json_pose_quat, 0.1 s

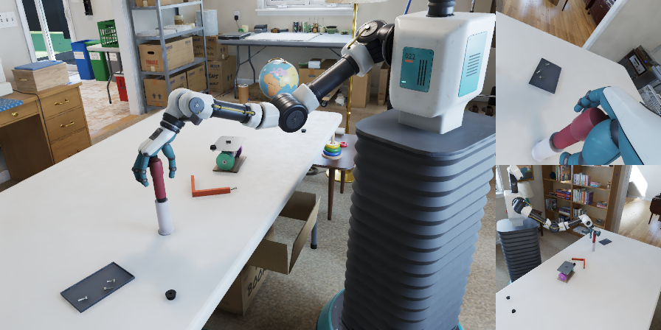R 679 -368 181, 6 5 -100, 100 0 6, 64, tips 15 7 124, 24 86 125, 6 87 125, -10 40 66, -22 39 59. Base. Camera 1051 597 682, -52 -74 -43, -81 59 -4
{"arm": {"position": [0.679, -0.368, 0.181], "rotation": [0.002, 0.706, 0.707, 0.039], "gripper": 0.064, "thumb": [0.015, 0.007, 0.124], "index": [0.024, 0.086, 0.125], "middle": [0.006, 0.087, 0.125], "ring": [-0.010, 0.040, 0.066], "little": [-0.022, 0.039, 0.059]}, "base": [0.000, 0.000, 0.000]}

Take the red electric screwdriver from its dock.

{"arm": {"position": [0.680, -0.369, 0.180], "rotation": [0.003, 0.706, 0.707, 0.039], "index": [0.024, 0.087, 0.125], "ring": [-0.010, 0.040, 0.065], "little": [-0.021, 0.040, 0.059]}}
